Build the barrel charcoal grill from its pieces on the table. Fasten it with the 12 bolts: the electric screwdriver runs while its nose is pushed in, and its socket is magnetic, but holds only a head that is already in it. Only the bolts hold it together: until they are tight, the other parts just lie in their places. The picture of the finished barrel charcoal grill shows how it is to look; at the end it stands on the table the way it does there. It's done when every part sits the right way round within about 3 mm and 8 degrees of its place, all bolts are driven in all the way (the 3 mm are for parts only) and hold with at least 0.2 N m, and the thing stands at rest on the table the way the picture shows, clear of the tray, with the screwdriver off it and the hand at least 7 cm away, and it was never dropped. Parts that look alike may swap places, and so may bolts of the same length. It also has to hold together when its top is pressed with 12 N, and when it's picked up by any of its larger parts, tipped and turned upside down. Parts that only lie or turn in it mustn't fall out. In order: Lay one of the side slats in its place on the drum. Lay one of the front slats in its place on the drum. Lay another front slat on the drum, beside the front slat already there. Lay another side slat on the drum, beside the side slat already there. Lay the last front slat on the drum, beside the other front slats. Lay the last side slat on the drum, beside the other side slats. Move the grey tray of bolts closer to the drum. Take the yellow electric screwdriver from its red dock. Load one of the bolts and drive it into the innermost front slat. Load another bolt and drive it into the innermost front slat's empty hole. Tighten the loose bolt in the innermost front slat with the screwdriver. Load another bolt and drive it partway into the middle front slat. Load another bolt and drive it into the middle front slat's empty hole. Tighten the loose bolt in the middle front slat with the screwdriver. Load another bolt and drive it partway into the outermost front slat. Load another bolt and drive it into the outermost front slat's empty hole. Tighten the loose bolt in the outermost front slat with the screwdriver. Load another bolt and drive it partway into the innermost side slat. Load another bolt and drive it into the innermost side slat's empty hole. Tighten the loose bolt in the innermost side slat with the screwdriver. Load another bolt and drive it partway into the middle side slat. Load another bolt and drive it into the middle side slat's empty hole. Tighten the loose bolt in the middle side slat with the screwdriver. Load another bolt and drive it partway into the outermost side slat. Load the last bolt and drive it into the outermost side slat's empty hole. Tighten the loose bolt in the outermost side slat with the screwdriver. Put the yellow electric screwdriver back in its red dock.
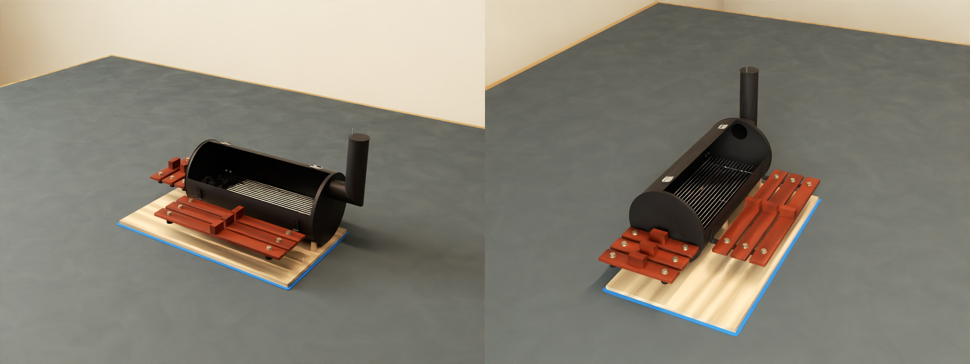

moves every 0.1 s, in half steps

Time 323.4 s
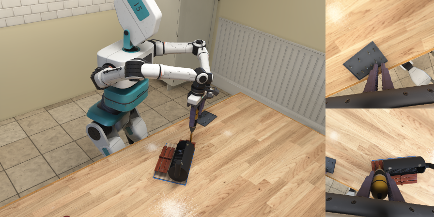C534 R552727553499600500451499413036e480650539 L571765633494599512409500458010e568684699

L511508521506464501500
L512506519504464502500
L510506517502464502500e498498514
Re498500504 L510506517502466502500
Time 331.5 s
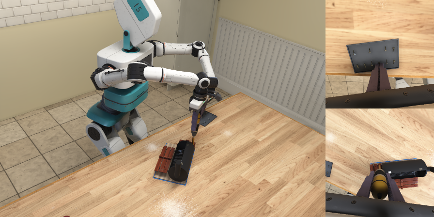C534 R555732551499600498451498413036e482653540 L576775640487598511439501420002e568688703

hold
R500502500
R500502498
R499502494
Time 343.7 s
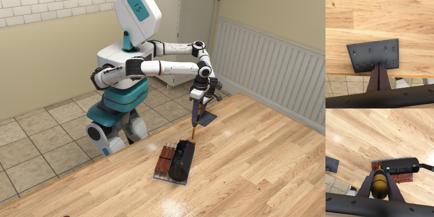C534 R553715551499600500451499413036e480648542 L576775640487598511439501420002e568688703

R455438511
R436474518
R445506515
R467526508
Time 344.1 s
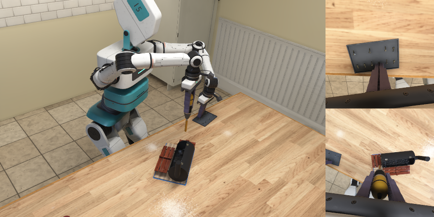C534 R543707554500600499451499413036e469641539 L576775640487598511439501420002e568688703

R482536504
R492536503
R496536502
R498534504
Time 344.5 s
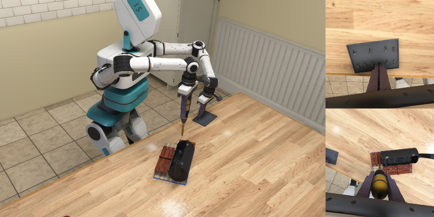C534 R540716555500600500451499413036e468644536 L576775640487598511439501420002e568688703

R498534502
R498534500
R500536500e504506498
R502534500
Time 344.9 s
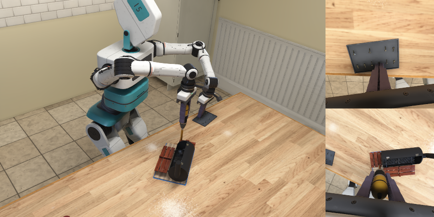C534 R540724555500600500451499413036e469646535 L576775640487598511439501420002e568688703

R502532500
R500528498
R500516498
hold
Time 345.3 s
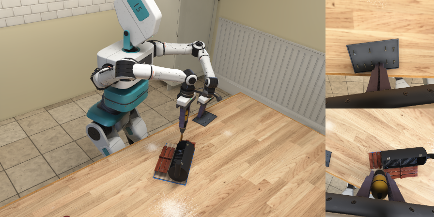C534 R540730555499600500451499413036e470648534 L576775640487598511439501420002e568688703

hold
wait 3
R498496500
R496496500
hold
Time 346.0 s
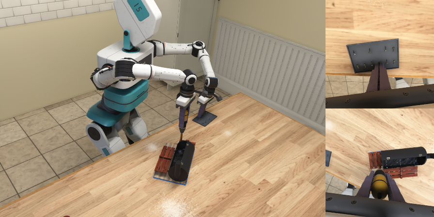C534 R539730555500600500451499413036e470647534 L576775640487598511439501420002e568688703

hold
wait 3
R500504500
R500508500
R498508500
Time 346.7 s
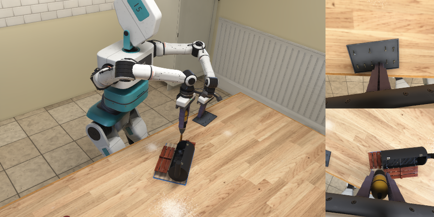C534 R539731555500600500452499413036e470648534 L576775640487598511439501420002e568688703

R498506500
R498510500
R500510498
R500510498
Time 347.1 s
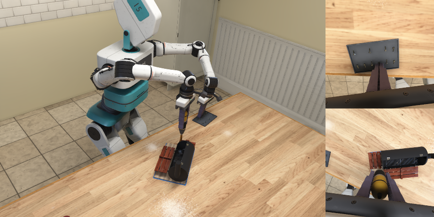C534 R539732555500600499452499413036e470648533 L576775640487598511439501420002e568688703

hold
R500508500
hold
R500506502
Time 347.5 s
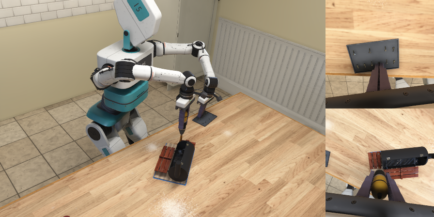C534 R539732555500600500452500413036e470648533 L576775640487598511439501420002e568688703

R500506502
R500506500
R500504498
R500502498
